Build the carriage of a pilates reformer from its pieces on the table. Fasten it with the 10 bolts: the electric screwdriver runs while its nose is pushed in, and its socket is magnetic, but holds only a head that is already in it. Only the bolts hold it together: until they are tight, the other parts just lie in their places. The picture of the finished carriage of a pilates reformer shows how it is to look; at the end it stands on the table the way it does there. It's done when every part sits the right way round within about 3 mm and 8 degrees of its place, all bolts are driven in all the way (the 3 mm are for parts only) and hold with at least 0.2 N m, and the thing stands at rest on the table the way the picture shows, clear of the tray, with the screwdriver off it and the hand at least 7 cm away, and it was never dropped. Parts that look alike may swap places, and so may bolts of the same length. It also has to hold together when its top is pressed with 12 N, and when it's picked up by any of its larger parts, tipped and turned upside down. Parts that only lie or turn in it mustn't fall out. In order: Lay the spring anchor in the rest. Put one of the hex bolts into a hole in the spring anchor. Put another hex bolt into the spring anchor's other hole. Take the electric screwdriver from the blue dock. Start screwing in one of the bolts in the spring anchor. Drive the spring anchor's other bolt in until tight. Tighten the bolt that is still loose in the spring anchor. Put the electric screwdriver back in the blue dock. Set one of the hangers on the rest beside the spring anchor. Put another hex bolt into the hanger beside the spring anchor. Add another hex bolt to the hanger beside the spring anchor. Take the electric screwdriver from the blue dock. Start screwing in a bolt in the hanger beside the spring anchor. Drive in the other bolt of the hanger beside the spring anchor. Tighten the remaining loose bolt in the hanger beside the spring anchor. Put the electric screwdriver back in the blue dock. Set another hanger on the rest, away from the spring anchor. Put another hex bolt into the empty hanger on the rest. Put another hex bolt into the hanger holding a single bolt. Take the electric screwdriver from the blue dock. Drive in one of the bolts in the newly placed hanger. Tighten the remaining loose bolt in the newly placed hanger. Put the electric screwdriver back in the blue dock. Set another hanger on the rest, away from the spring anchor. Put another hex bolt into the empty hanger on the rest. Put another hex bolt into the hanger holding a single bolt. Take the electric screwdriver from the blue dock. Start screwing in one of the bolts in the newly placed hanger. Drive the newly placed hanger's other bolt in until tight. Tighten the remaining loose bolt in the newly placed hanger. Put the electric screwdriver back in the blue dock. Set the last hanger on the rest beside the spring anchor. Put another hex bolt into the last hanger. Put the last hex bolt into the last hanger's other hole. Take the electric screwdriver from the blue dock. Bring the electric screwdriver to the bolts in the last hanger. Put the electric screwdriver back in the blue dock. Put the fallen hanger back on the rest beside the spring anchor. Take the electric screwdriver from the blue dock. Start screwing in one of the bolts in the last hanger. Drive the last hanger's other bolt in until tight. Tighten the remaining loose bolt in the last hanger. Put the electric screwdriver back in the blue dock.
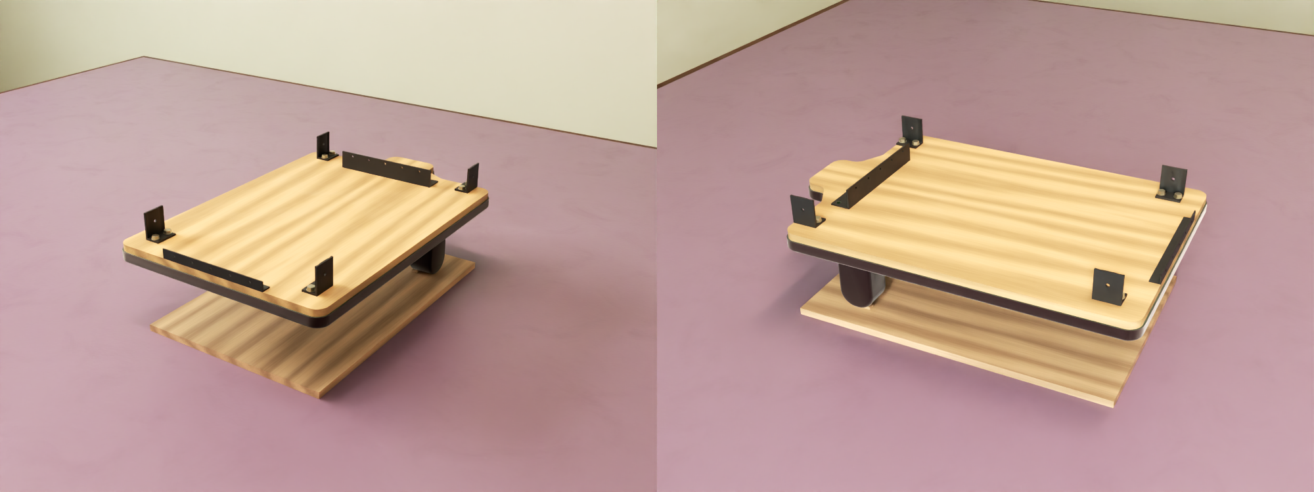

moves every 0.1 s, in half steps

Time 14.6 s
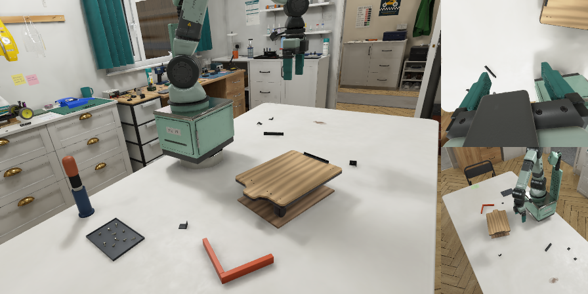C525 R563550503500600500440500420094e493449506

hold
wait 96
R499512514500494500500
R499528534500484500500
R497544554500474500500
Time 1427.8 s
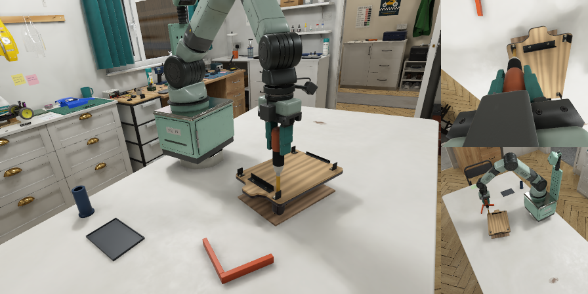C525 R529575404500600500445500584034e510468466

hold
hold
hold
hold
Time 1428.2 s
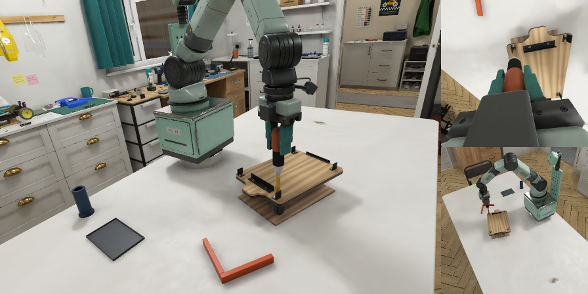C525 R529575404500600500445500584034e510468466

hold
hold
R500506498
R500514500
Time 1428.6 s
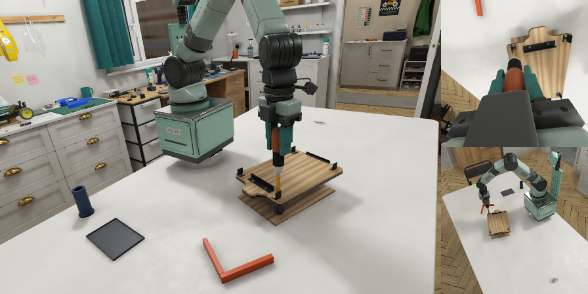C525 R529575403500600501445500584034e510468466

hold
R500506500
R500498498
R498492498
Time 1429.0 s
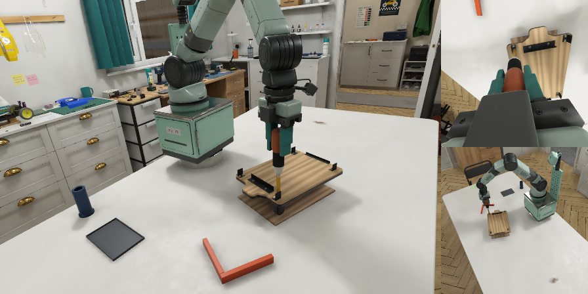C525 R529576404500600501445499584034e510468466

R498492498
hold
hold
R500496498
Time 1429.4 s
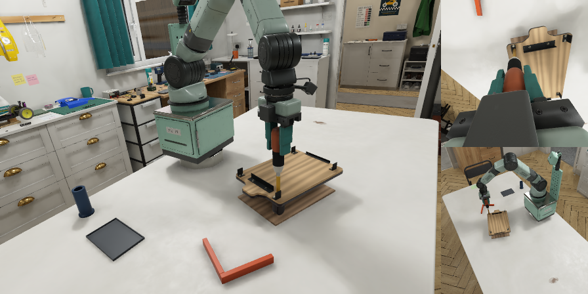C525 R529575404500600501445500584034e510468466

hold
hold
hold
hold
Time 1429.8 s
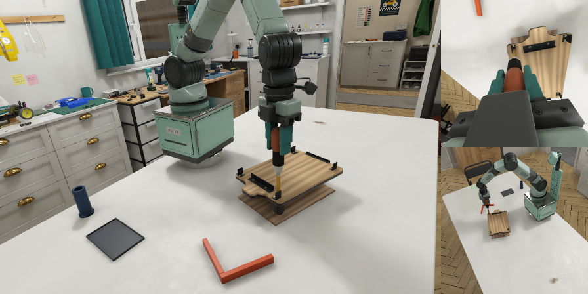C525 R529575404500600501445500584034e510468466

hold
hold
hold
hold
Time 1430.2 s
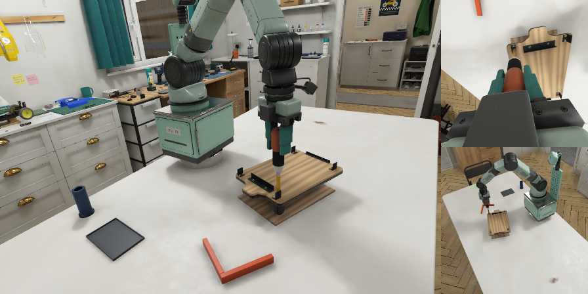C525 R529575404500600501445500584034e510468466

hold
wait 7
R500504500
R500512500
R500514500
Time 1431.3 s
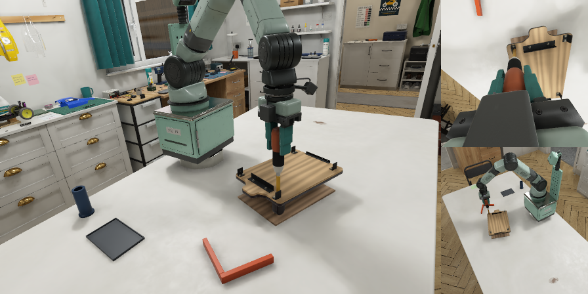C525 R529575404500600501445500584034e510468466

hold
R500500500
R500492500
R500494500
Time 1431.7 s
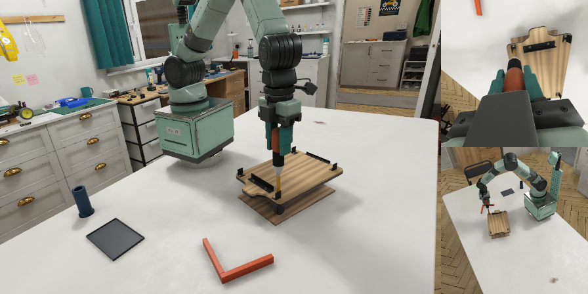C525 R529575404500600501445500584034e510468466

hold
R500496498
hold
hold
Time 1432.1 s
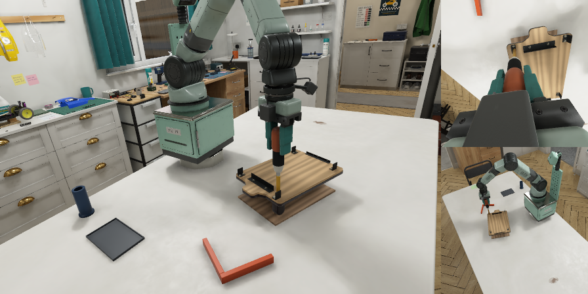C525 R529575404500600500445500584034e510468466

hold
hold
hold
hold
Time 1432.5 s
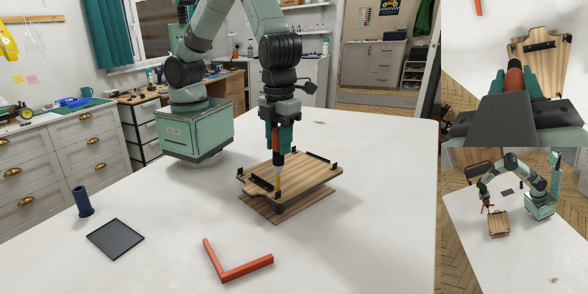C525 R529575404500600500445500584034e510468466

hold
hold
hold
hold
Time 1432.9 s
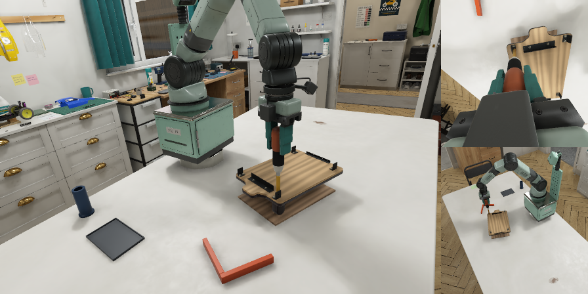C525 R529575404500600500445500584034e510468466

hold
hold
hold
hold
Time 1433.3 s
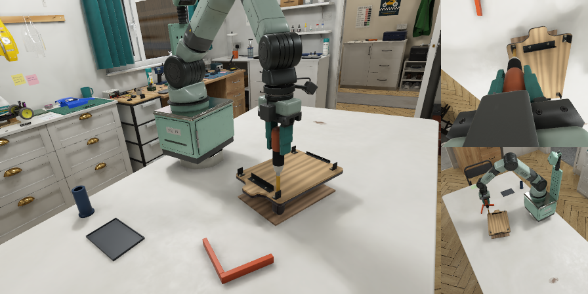C525 R529575404500600500445500584034e510468466

hold
hold
R500496500
R500496500498498500500
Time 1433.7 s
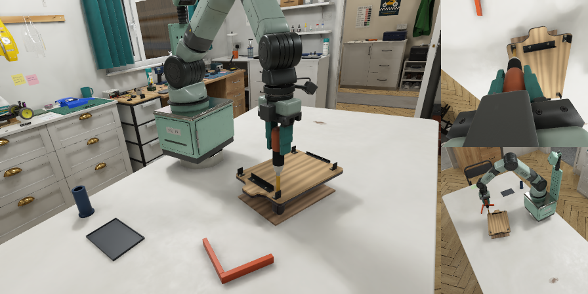C525 R529575404500600500445500584034e510468466

R500496500498496500500
R500494500498496500500
hold
hold
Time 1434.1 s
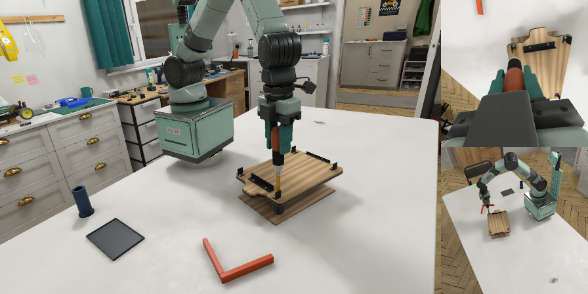C525 R529575404500600500443500582034e509467467

R500496498500504500500
hold
R500498500500502500500
hold
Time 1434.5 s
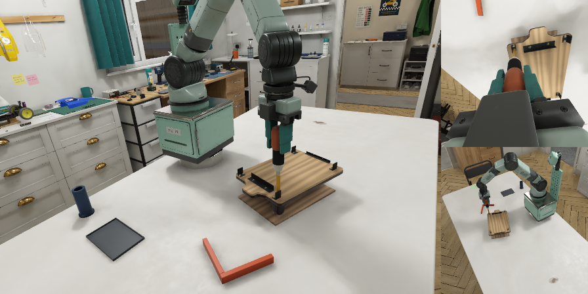C525 R529574404500600500445500584034e510467467

hold
hold
hold
hold
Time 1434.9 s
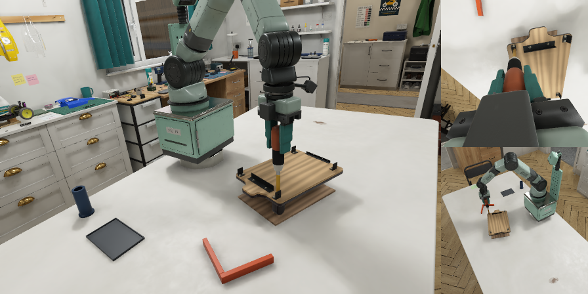C525 R529574404500600500445500584034e510467467

hold
hold
hold
R500492500
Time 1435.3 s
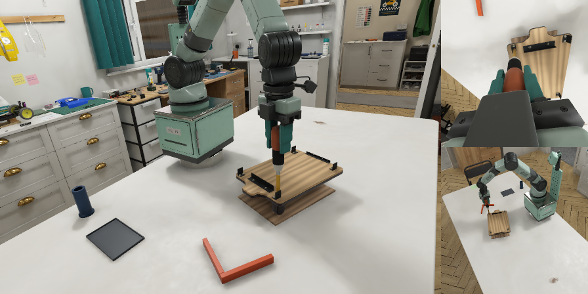C525 R529574404500600500445500584034e510467467

R500482500
R488482497
R467492493
R463498490
